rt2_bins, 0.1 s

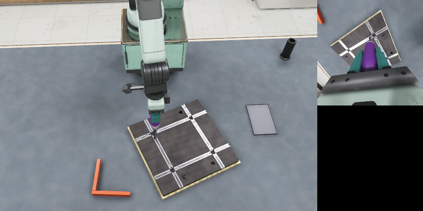R 401 -11 183, 0 0 -100, -100 -4 0, 34. Camera 1001 -31 1071, -58 3 -81, 5 100 0

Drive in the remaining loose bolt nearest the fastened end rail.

0 128 128 128 128 128 128 189
